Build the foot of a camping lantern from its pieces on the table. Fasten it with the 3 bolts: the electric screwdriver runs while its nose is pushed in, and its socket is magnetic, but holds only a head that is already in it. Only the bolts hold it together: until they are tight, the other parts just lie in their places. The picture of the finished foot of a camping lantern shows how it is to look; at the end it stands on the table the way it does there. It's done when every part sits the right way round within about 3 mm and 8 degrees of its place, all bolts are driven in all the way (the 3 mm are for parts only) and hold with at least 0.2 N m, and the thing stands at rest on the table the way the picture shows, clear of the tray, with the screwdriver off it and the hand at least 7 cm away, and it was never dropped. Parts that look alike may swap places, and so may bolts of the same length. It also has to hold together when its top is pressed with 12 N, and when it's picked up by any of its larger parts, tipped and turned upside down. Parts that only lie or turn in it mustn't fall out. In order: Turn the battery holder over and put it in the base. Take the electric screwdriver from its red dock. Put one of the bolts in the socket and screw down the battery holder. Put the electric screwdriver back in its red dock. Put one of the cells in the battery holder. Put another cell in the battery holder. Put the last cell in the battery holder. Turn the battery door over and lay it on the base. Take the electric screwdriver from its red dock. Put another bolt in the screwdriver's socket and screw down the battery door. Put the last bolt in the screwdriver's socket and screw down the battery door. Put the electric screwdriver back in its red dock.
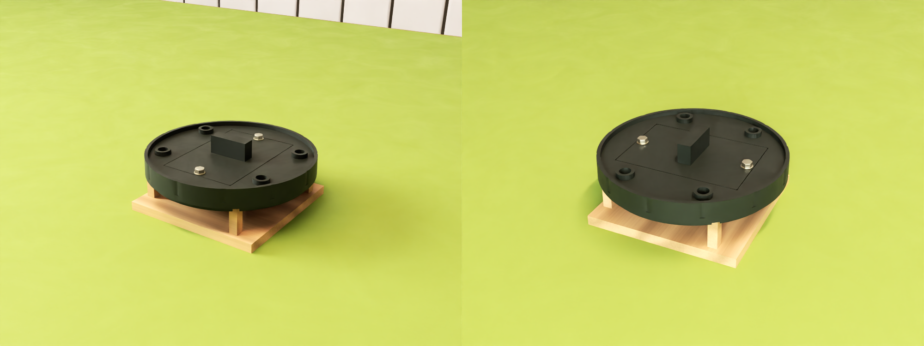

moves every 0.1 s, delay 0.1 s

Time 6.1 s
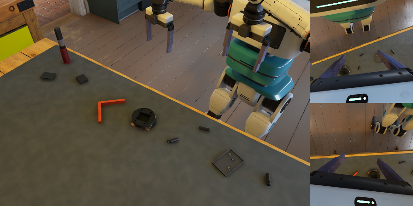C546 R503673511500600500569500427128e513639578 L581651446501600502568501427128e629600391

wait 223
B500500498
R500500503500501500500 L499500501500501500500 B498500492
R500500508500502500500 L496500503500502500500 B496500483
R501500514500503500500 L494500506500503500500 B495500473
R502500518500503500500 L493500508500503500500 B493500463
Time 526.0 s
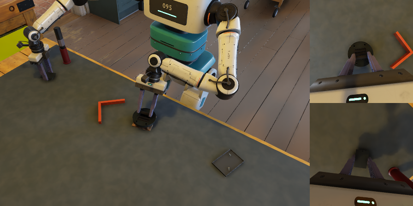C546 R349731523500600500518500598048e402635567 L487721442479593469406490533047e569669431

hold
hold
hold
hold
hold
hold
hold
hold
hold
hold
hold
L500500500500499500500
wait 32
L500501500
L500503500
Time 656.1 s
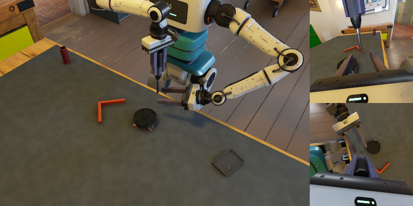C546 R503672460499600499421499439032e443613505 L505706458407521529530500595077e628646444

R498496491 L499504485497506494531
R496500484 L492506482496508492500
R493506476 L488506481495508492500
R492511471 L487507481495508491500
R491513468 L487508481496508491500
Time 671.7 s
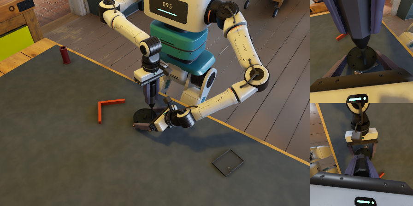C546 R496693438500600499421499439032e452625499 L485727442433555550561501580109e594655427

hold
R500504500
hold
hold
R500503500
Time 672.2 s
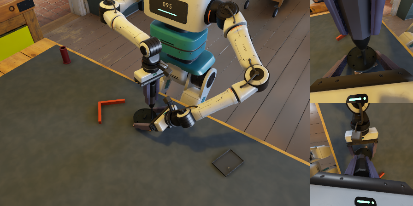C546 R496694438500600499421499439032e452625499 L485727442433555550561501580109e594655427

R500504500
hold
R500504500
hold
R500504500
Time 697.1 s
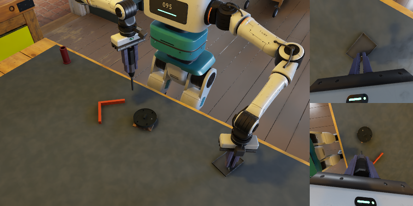C546 R474671463500600499421499439032e424613520 L574730380500600502600501495011e619636434

L500507501
L500506500
hold
hold
hold
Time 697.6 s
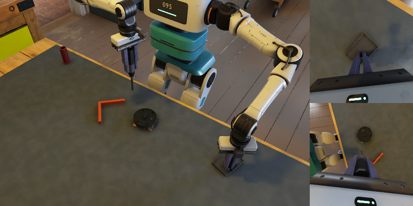C546 R474671463500600499421499439032e424613520 L574732380499600502600501496011e618637434

hold
hold
hold
L500500500
L500500500500500500496
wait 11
L499499502
L497499504
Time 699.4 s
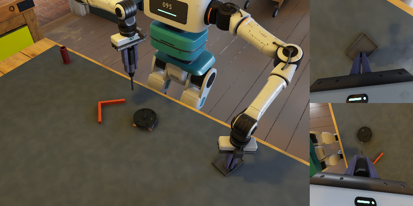C546 R474671463500600499421499439032e424613520 L574732380499600502600501496006e618637434

L494499506
L493500508
L494500508
L495501508
L496501506
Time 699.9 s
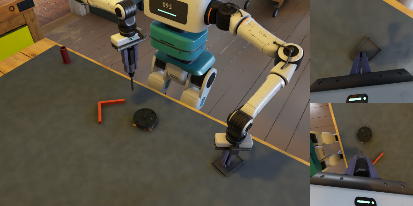C546 R474671463500600499421499439032e424613520 L570732384499600502600501496006e619636434

hold
L500500501
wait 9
L500500500500500500505
hold
hold
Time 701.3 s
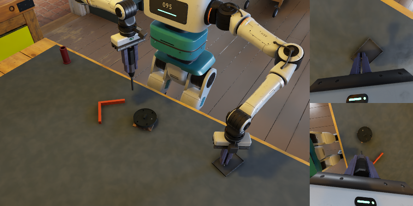C546 R474671463500600499421499439032e424613520 L570732385499600502600501496010e619636434

hold
hold
L500496500
L499492499
L499490493
L499490487500500500497
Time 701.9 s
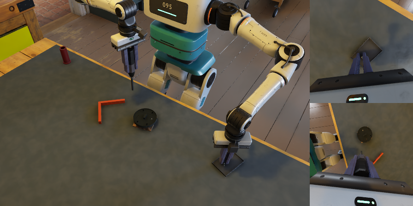C546 R474671463500600499421499439032e424613520 L570730384499600502600501496011e619636434

L500492487500500500506
L500495491
L500498495
hold
L500500500
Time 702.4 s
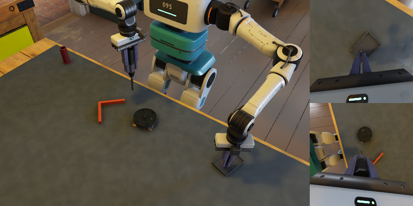C546 R474671463500600499421499439032e424613520 L569727380499600502600501496007e617636433

hold
hold
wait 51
L500504500500499500500
L501508500500498500500
L501510500
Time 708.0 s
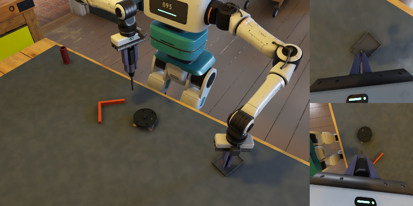C546 R474671463500600499421499439032e424613520 L570728380499600502600501497007e617636433

L501509500
L500508499
L499506499
hold
L500501500
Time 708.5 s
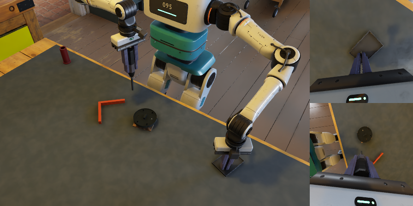C546 R474671463500600499421499439032e424613520 L570732379499600502600501498007e616638432

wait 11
L500501500500500500493
hold
hold
hold
hold
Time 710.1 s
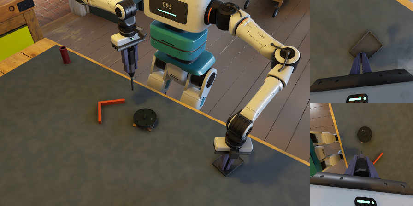C546 R474671463500600499421499439032e424613520 L570732379500600502600501498002e616638432

R500499500
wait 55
R501499500500499500500 L500499500
R503498499500497500500 L500493500
R506496499500492500500 L499484501
R510494499500487500500 L497476504502499501500
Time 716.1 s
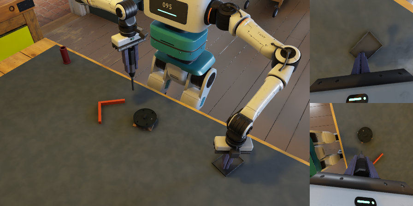C546 R475671463500600499425500434032e425613519 L569729380499600502600501498002e617637433

R516493498500482500500 L491474511506499502500
R521492496500476500500 L480478523511498503500e493493495
R524491495500472500500 L471485533516497503500
R526491496500469500500 L467491539518497503500
R528491496500467499500 L466495542519497503500
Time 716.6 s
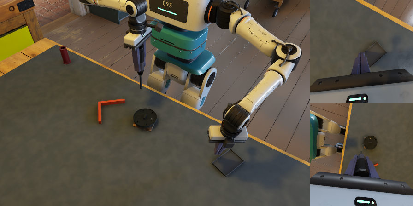C546 R486667461500600500464500407032e432611512 L558719394494597524600505503002e613635430

R528489496500467499500 L465495541520497504500
R526490496499469500500 L464494540520497504500
R522496496499473500500 L465494539519497503500
R516502497500480500500 L466494539519497503500e480507492
R509507499500488500500 L466495541519497503500
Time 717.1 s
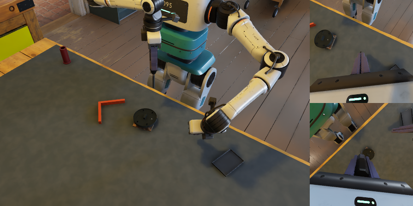C546 R499664459501600500517500401032e442611506 L539716417487581557599508512002e602639426

R504509499500494499500 L467494542519497502500
R502508500 L467493542520497502500
R500505500500500500500 L467493539520498503500
L467493537519498503500
L467492536519498502500
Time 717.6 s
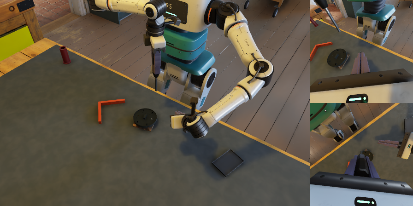C546 R500668458501600500522499403032e442614505 L522713437482557580598506518002e593646424

R500499501 L468490536519498501500e478516501
L470490535518498501500
L472491531516498502500
L476493524513499501500
L483495515509499501500
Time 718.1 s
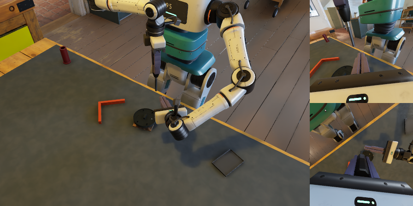C546 R500668459501600500522499402032e442614506 L505707457479525594598500522002e579658426

L491498509505499501500
R501499500 L497500504
hold
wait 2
L500500500
hold
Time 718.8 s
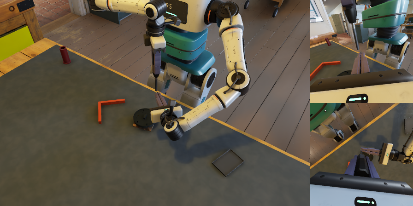C546 R500668459501600500522499402032e442614505 L502707460478521595597500523002e577659427

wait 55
R501501501
R503504502
R504505502
R504505502
R503503501
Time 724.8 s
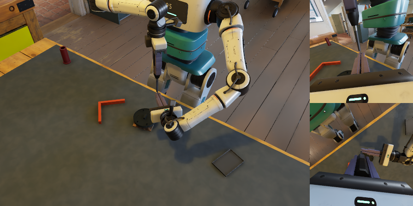C546 R502671459501600500522499402032e443615505 L502707460478521595597500523002e577659427

hold
hold
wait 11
R500499501500500501500
R500500501
R500501501
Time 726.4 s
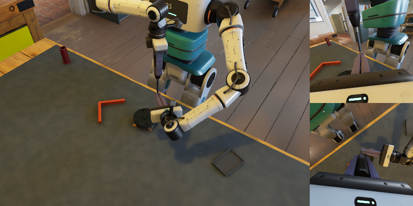C546 R502671459501600500522500402032e443615505 L502707460478521595597500523002e577659427

hold
R500500500
L500499500
R501499499
R501499500
R501500502
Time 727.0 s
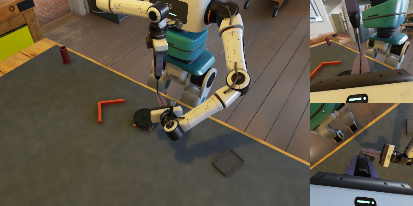C546 R502671459500600500522500402032e443615505 L502707459478521595597500523002e577659427

R499500503
R498499502
R497499500
R498500499
R499500498
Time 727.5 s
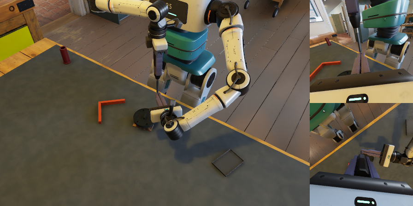C546 R502671460501600499522499402032e442615505 L502707460478521595597500523002e577659427

R500500498
R502500498
R502500500
R502500501
R501500502
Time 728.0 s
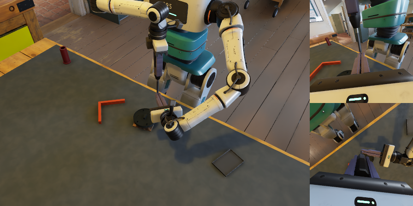C546 R502672459500600500522500402032e443615505 L502707459478521595597500523002e577659427

R500500501
R499500501500510500500
R499500500500526500500
R499500500500536500500 L500499500501500500500
R500500500500538500500
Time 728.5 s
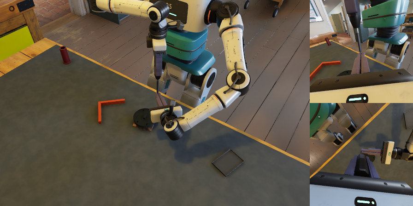C546 R502672460500600499496499400032e443614505 L502707460478521595597500523002e577659427

R500500500500538500500
R500499501500537500500
R499499501500536500500
R499499501500536500500
R500499500500517501500
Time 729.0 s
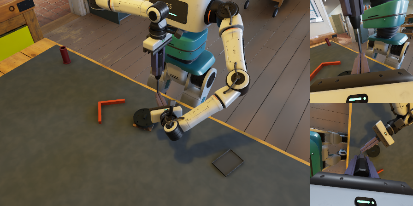C546 R502672460500600499431500427032e442612506 L502706460478520595597500523001e577659427

R500499500500488501500
R500499500500484501500
R500500501500500500500
R500499501500506500500
R500499500501500500500
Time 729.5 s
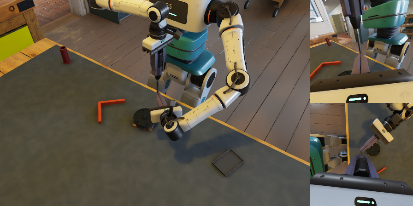C546 R502672460500600499432499426032e443612506 L502707460478521595597500523001e577659427

R499499500501497501500
hold
hold
hold
hold
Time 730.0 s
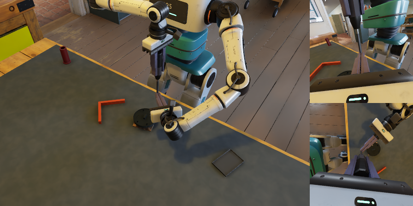C546 R502672460500600499433499426032e443612506 L502706460478520595597500523001e577659427

hold
hold
hold
hold
hold
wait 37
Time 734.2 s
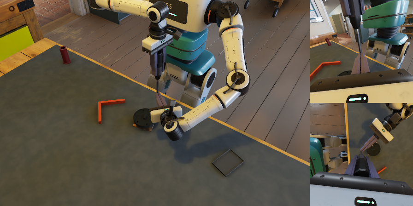C546 R502672460500600499433499426032e443612506 L502706460478520595597500523001e577659427

hold
hold
hold
hold
hold
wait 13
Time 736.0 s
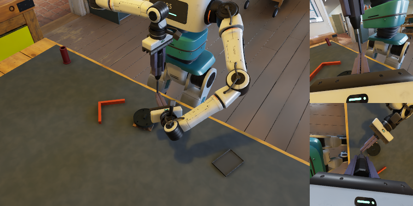C546 R502672460500600499433500426032e443612506 L502706460478520595597500523001e577659427

hold
hold
hold
hold
hold
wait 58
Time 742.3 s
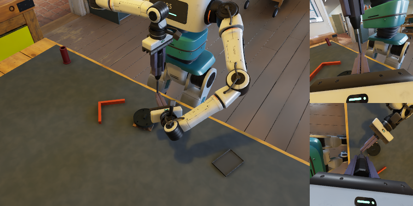C546 R502672460500600499433500426032e443612506 L502706460478520595597500523001e577659427

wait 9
L500501500499501500515
hold
L501500500500500500500
L501500500
hold
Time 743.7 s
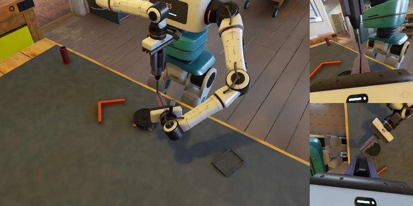C546 R502672460500600500433499426032e443612506 L502707460478521595597500522013e577659427

R501499500
L500500499500500500540
L501500493500500500540
R500498500 L502500487499500500540
R500496500500500499500 L501501483498499499540
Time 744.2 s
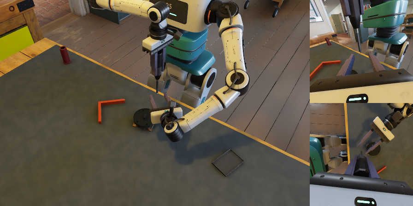C546 R502672460499600500433499426032e443612505 L503707456478521595597500523056e576659427

R499494500 L498503480496498499540
R494495497 L495504480494498498540
R489498493 L491505480493497497540
R483503488 L490507481491496497532
R477508484 L490507482490496497500e496489496
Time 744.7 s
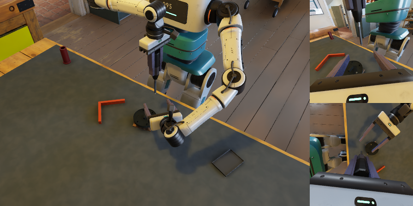C546 R498671457500600500433500426032e441612506 L499709446474533591596499528096e572657426

R474510481 L490506482491496497500
R474510480 L490506481491495497500
R475510480 L491507481490495497500
R476510482 L491507482490496497500
R483510488 L490509488492496498500
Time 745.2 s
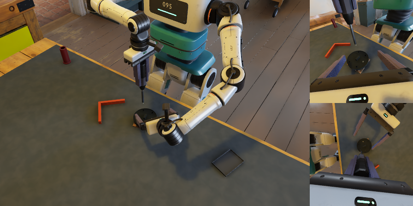C546 R483678446500600500433500426032e439617507 L494713435470550581593499536128e569652424

R489511493 L490512495494497498500
R494513497 L490517505496498499500
R497514499 L489521513
R499515499 L491522518
R499514499 L493520518
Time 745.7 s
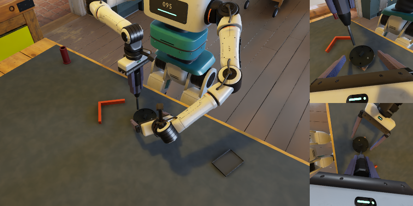C546 R480686444500600500433500426032e438621507 L488723439468556577592500539128e567655425

R500511500 L495515514
R501507500 L497511509
L498506504
hold
hold
